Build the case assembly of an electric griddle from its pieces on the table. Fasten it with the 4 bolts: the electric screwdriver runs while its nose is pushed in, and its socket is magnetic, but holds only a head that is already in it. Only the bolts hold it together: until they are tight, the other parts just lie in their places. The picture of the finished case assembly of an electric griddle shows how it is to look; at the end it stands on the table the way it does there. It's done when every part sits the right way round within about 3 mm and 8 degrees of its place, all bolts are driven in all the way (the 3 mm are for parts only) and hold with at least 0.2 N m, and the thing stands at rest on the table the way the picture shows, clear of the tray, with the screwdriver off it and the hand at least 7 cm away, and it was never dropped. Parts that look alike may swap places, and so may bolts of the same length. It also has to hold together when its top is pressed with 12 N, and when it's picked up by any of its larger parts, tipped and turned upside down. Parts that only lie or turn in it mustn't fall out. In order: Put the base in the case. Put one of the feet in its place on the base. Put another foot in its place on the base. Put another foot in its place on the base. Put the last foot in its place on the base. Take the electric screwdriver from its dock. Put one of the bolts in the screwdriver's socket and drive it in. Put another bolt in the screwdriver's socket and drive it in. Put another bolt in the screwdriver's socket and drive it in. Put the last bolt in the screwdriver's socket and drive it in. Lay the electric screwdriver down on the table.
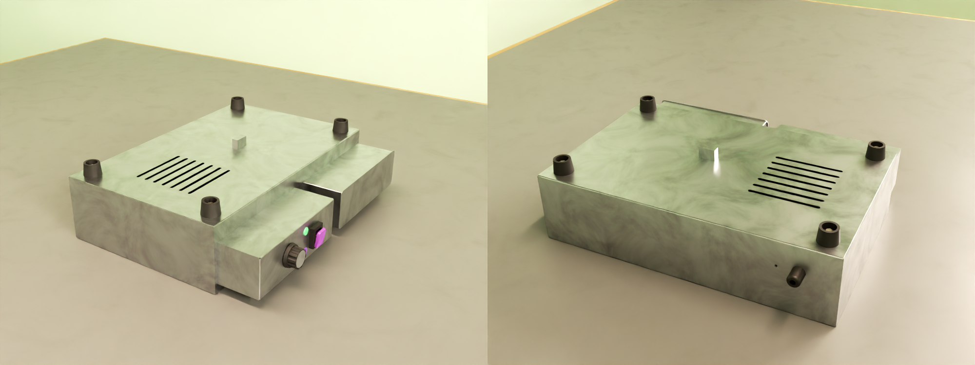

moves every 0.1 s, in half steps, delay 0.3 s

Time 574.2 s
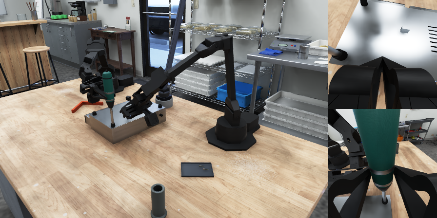C524 R445592484562531428425497434037 L457623500450574545559491580000

R500428504486500497500 L490468497499500508500
R500438504488500497500 L490466497499500510500
R500448504490500497500
R500458504492500497500
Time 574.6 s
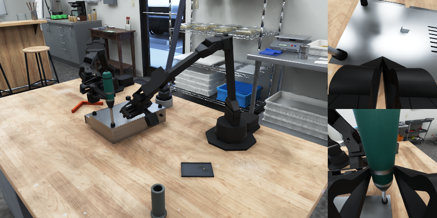C524 R445592484562531428425497434037 L457623500450574545559491580000

R500466502494500498500
R500478502496500498500
R500488502498500500500
R500498502
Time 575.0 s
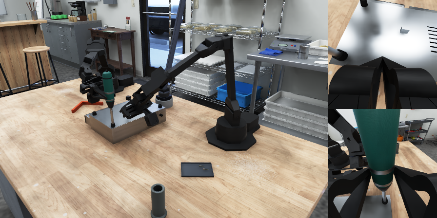C524 R445592484563531428425497434037 L457623500450574545559492580000

R500508502500500500500
R500514500502500500500
R500520500504500500500
R500522500
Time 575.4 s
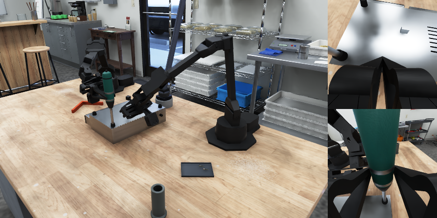C524 R445592484563531428425497434037 L457623500450574545559492580000

hold
R500518500
R500518500504500502500
hold
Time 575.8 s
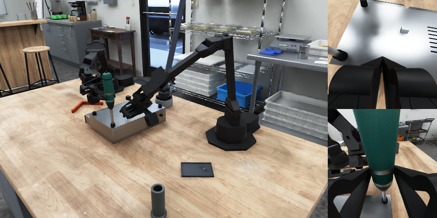C524 R445593484563531428425498434037 L457623500450574545559492580000

hold
hold
hold
hold
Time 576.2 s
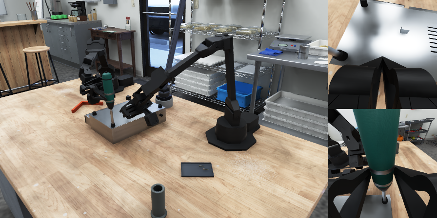C524 R445593484563531428425498434037 L457623500450574545559492580000

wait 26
L492476497500498506500
L494486498500500504500
L496498498498500500500
L500508496498500498500
L504520498498500496500
L506528498498500494500
L508534501499500492500
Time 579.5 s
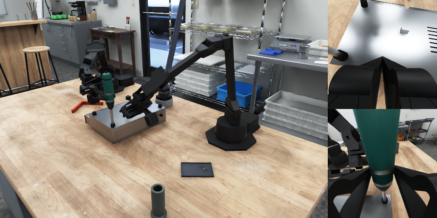C524 R445593484563531428425498434037 L457623500450574545559492580000

hold
hold
hold
hold
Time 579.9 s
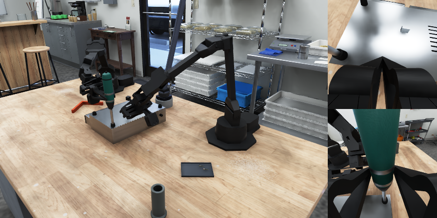C524 R445593484563531428425498434037 L457623500450574545559492580000

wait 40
L510534501
hold
hold
hold
hold
hold
hold
hold
hold
hold
hold
hold
hold
hold
hold
R502516500
R502506502502500502500
R502492502498500502500
R500478504496500500500
R500464506494500500500
R500450506492500499500
R502438506488500499500
R500426506486500499500
R500412506484500499500
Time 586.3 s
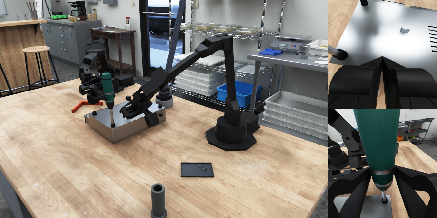C524 R445592484563530428425498434037 L457623500450574545559492580000

R499400508482500499500
R499386508480500497500
R499374508478500497500
R499360510
R499346510
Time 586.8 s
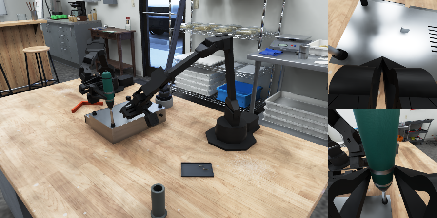C524 R445592484563530428425498434037 L457623500450574545559492580000

R499338510
R499342510
R499352512478500497500
R499368514
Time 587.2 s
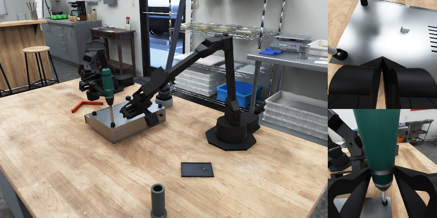C524 R445587484563530428425497434037 L457623500450574545559491580000

hold
L510534501497502492500
hold
hold
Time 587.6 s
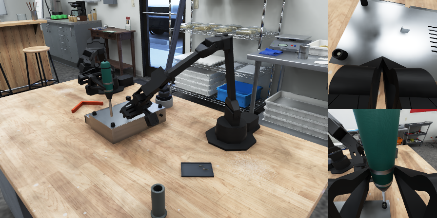C524 R446581484563529428425496433037 L457623500450574545559491580000

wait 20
R499394514
hold
hold
hold
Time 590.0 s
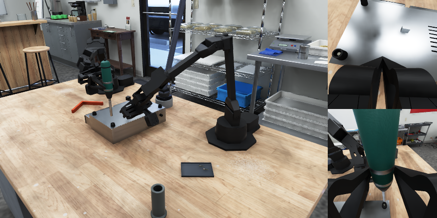C524 R445581484563529428425496434037 L457623500450574544559492580000

hold
hold
hold
hold
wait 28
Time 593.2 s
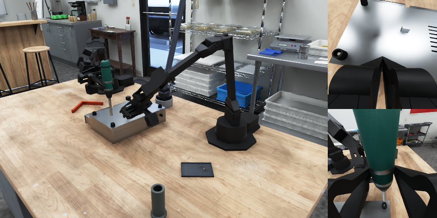C524 R445580484563528428425496434037 L457623500450574544559492580000

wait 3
L510532499
L504516498498500496500
L500496498498500502500
L494476496500500506500
L490458495499500512514
L488444493499498512507
L487434489499498512509
L491434477497496510500
L499438460495494508508
L514452437494488504500
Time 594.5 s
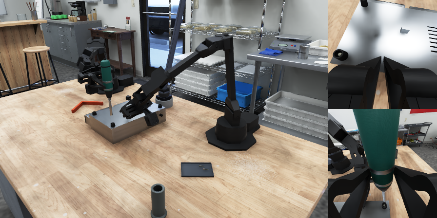C524 R445580484563528428425496434037 L457622500450574545559492580004

L529468416492484497500
L545484397490480493500
L558502383489476489504
L564510378487476489500
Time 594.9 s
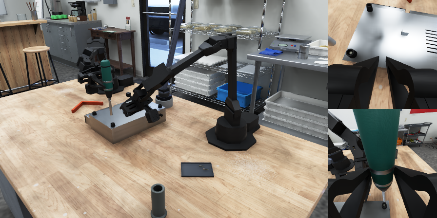C524 R445580484563528428425496434037 L458618496449575542557493582013

L566512380487474489500
L571512384489474489500
L577512391489474487504
L585510399489474487500
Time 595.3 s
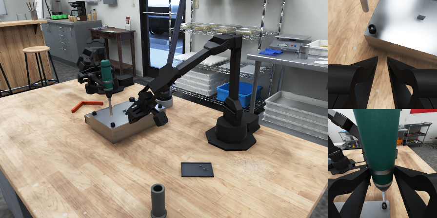C524 R445580484563528428425496434037 L466619479450580533547494588017

L592510408491474485500
L598510416491474485500
L603512418491474485503
L607514423491474483500
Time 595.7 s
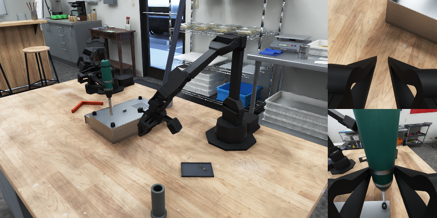C524 R445580484563528428425496434037 L478624462454586521534495594021

L613514427493474484500
L618516435493472482500
L624520442495472482504
L628518448495472482500
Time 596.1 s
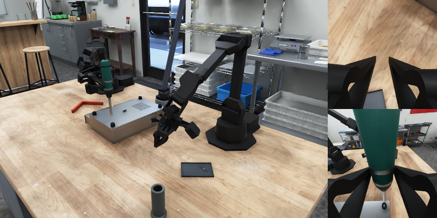C524 R445580484563528428425496434037 L494628449460591512520496598024

L627516456495472480500
L620512466497472482500
L610510475497476482500
L589506484499480486500
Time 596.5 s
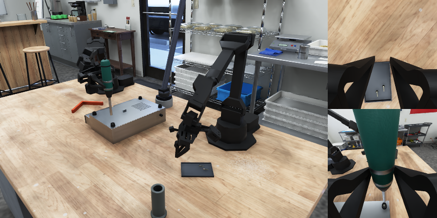C524 R445580484563528428425496434037 L513633440469595506505496600028

L565502490499486490505
L538498496
L520496497
L508494499496498500500
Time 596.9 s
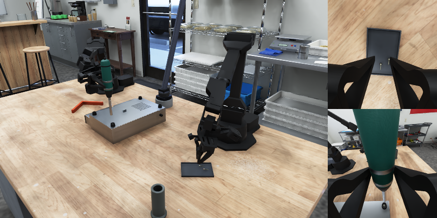C524 R445579484563528428425496434037 L531636435479598502491496600028

hold
hold
L500490496496498502503
hold
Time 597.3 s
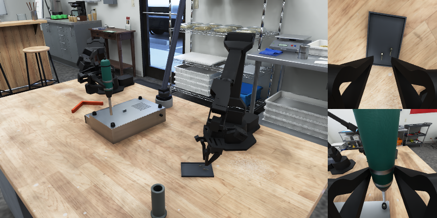C524 R445579484563528428425496434037 L536637435482598502487496599033

L498492496498498502495
hold
hold
hold
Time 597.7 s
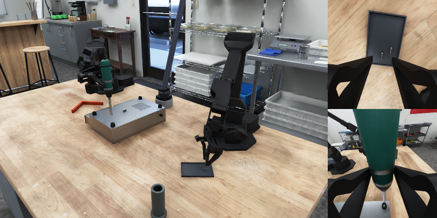C524 R445579484563528428425496434037 L536636435482598501487496599036

hold
hold
hold
hold
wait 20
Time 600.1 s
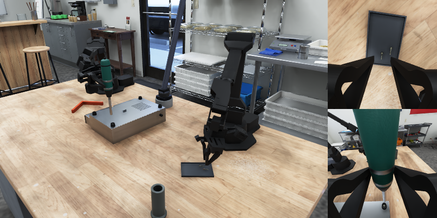C524 R445579484563528428425496434037 L536636435482598502487496599030

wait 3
L500494496498498502480
L500500494
L502508494
L502524494
L504536496498500500500
L502536496
L502528496
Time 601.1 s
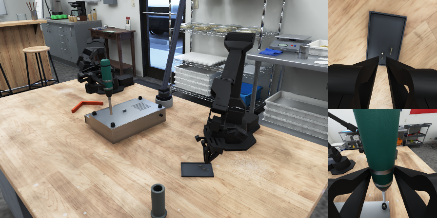C524 R445579484563528428425496434037 L536637435482598501487496599010

L502518496
L502508498
hold
hold
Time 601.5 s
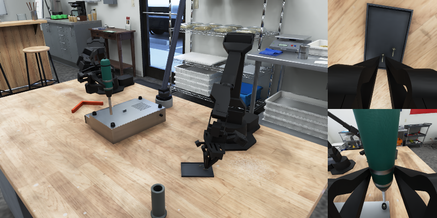C524 R445579484563528427425496434037 L536642435482598501487497599010

hold
hold
hold
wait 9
L500500496
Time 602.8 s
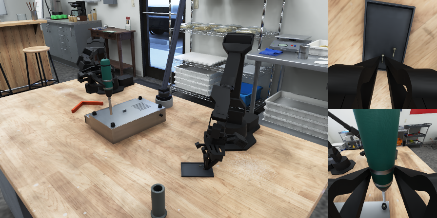C524 R445579484563528427425495434037 L536643435482598501487497599010

L498502494
L499502492
L499500490
hold
L499498490498500502490
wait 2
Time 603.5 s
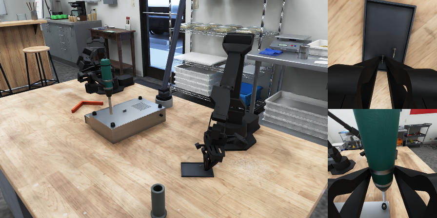C524 R445579484563528427425495434037 L536644435482598501487497599010

hold
L499498490
hold
hold
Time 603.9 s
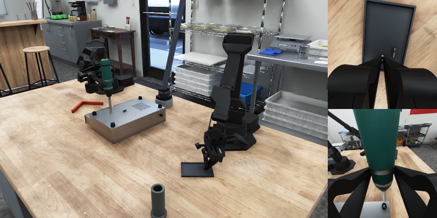C524 R445579484563528427425495434037 L536644435482598501487496599002

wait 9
R501410514 L499494490
R507408520 L497484486496500502500
R516404531486498497500 L493470484494500504500
R527396548486494497500 L487456485496502506500
R542382565484490497500 L477446488497504508500
R555372582484488497500 L460450501503510512500
R562366592486486495500 L441456518509518517500
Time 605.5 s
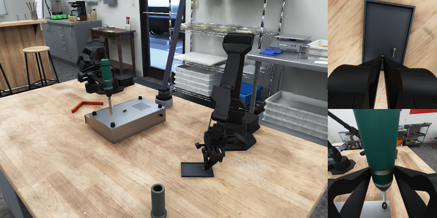C524 R446579485563528428425496434037 L536643435482598502488496599002

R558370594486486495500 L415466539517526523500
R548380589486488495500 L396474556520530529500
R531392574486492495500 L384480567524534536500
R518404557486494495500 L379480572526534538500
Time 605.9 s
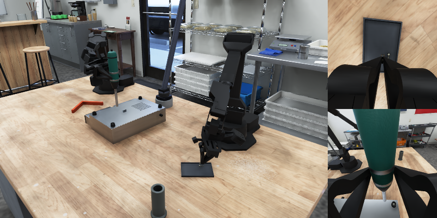C524 R452572494567529431429495429037 L531638437477597508494491599002

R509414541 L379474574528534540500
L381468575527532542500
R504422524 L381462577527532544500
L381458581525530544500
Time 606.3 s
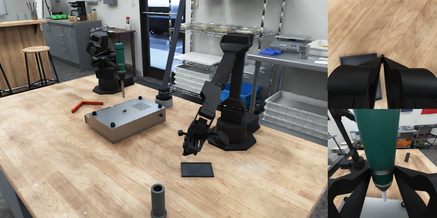C524 R458567503570529435433495426037 L515636448464589526515478596002

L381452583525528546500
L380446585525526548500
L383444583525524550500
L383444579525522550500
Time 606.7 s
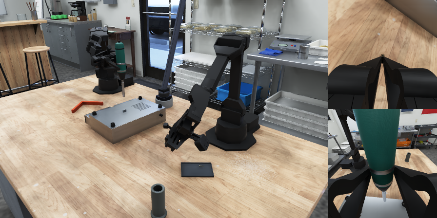C524 R458567503570529435433496426037 L497632461452575547538470587002

L389442579525520552500
L395438581527518554500
L400434584527516556500
L404430586526512558500
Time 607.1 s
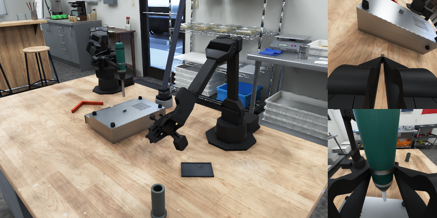C524 R458567504570529435433495426037 L480625475444554563557470577002

L406428588524508560500
L410426588524504560500
L421428581522502558500
L434430568521498551500
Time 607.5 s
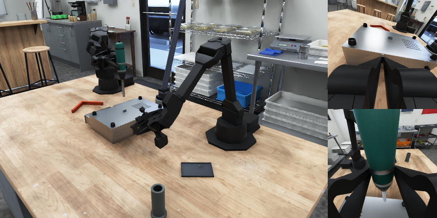C524 R458567504570529435433495426037 L466617488438527574571479567002

L451428547515498541500
L466428528510496531500
L479440513
L486454505501498512500
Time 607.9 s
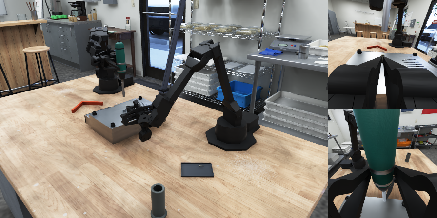C524 R458567504570529435433495426037 L455608501435501576576492564002

hold
hold
hold
L496464502
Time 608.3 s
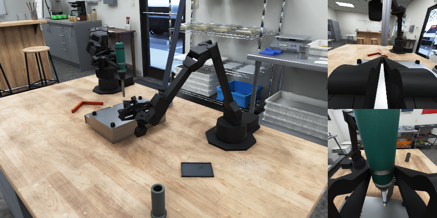C524 R458567504570529435433495426037 L452604503434494575576495565002

hold
hold
hold
hold
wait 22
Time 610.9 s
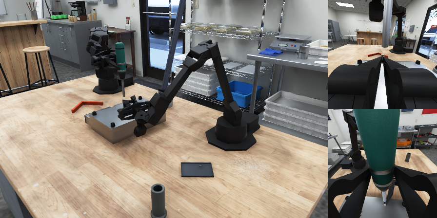C524 R458567504570529435433495426037 L452604503434494575576495565002

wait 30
L500466500
L504462496
L508458493
L513458489
L513462489
hold
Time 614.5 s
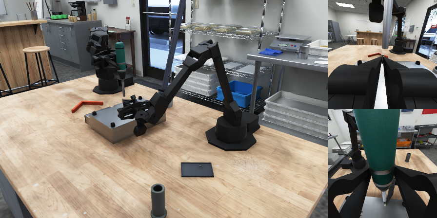C524 R458567504570529435433495426037 L452603503435494575576496565002

L506472494
hold
hold
hold
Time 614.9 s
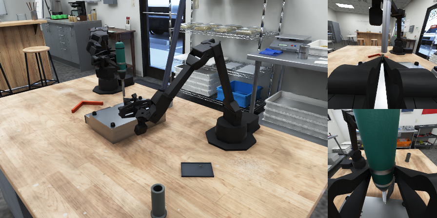C524 R458567504570529435433495426037 L453601502435494575576496565002

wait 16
L504474498
L504472498
hold
L504472498
hold
hold
hold
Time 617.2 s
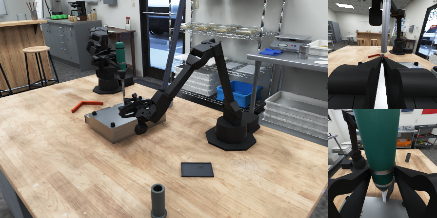C524 R458567504570529435433495426037 L453601502435494576576496565002

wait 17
L502472496
L502470496
L502466496
L502466496
hold
hold
